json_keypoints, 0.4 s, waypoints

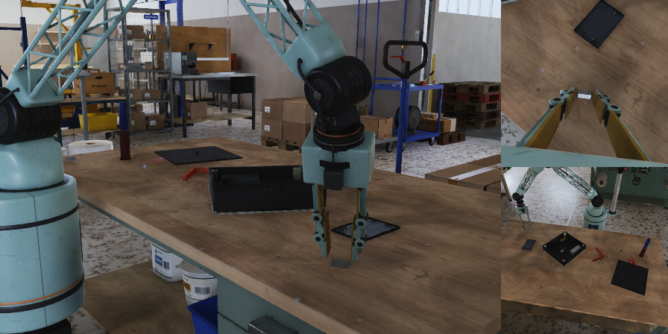R 416 -725 48, 26 16 -95, 50 -87 0, 46. Base. Camera -323 -1336 419, 62 75 -22, 77 -64 0
{"arm": {"points": [385.0, -744.0, 161.9, 400.0, -696.6, 47.7, 433.0, -753.9, 47.5]}, "base": [0.0, 0.0, 0.000]}

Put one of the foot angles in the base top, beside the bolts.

{"arm": {"points": [382.2, -745.7, 142.9, 397.2, -698.4, 28.7, 430.3, -755.6, 28.5]}, "base": [0.0, 0.1, 0.000]}
